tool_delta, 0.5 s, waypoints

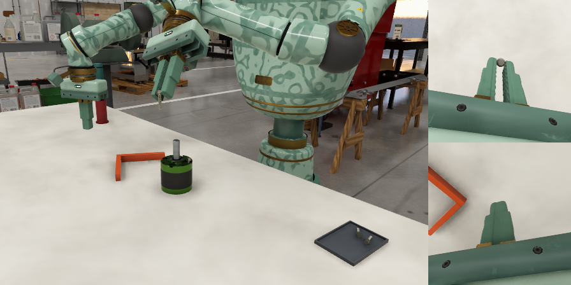R -334 265 888, 0 100 0, -96 0 26, 0. L -80 106 555, -15 68 -72, -80 34 49, 11. Base. Camera 367, 1 33 94, 100 -3 0

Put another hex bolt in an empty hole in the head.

R500500500500500500500 L369630451498444469490
